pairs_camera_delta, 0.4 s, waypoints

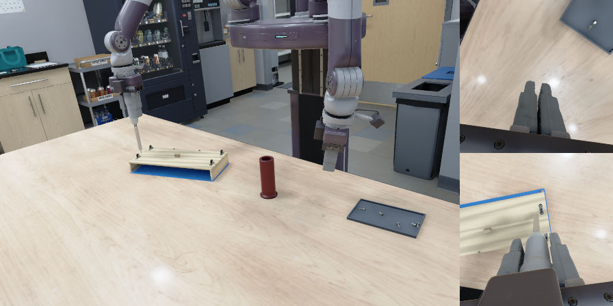R -318 -130 1134, 10 92 37, -92 -6 39, 35. L 249 28 870, 3 80 59, -28 57 -77, 7. Base. Camera 487, -10 -92 -39

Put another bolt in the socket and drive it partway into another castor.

R: position x=+0 y=+0 z=+0 rotation rx=-0.3 ry=+0.1 rz=-0.4 grip=-35 | L: position x=+41 y=+21 z=-35 rotation rx=-4.8 ry=+27.5 rz=+12.4 grip=+1 | base forward=+0 left=+0 turn_left=+0.0
